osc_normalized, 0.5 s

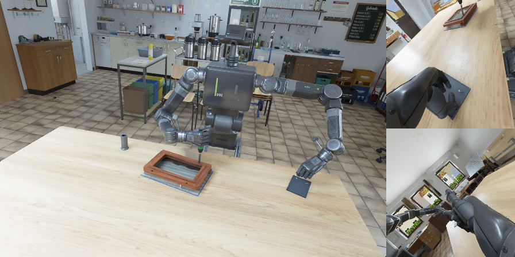R 327 -28 226, -60 80 5, 79 58 18, 0, tips 66 95 79, 22 37 66, 5 33 62, -11 31 61, -27 35 68. L 289 467 39, -15 -11 -98, -63 78 1, 4, tips 18 -33 107, 18 -61 108, 6 -43 74, -10 -40 66, -22 -39 60. Base. Camera 1392 79 779, -87 -17 -45, -23 97 7

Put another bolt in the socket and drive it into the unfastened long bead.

[0.000, 0.000, 0.000, 0.000, 0.000, 0.000, 1.00, 0.000, 0.000, 0.000, 0.000, 0.000, 0.000, 0.000, 0.000, 0.000, 0.000, 0.000, 0.000, 0.000, 0.000, 0.000, -0.029, -0.048, -0.086, 0.007, -0.004, 0.356, 1.00, 0.000, -0.024, -0.017, -0.002, 0.024, -0.010, 0.000, 0.001, -0.011, 0.000, 0.000, -0.013, 0.005, -0.007, -0.013, 0.000, 0.000, 0.000]
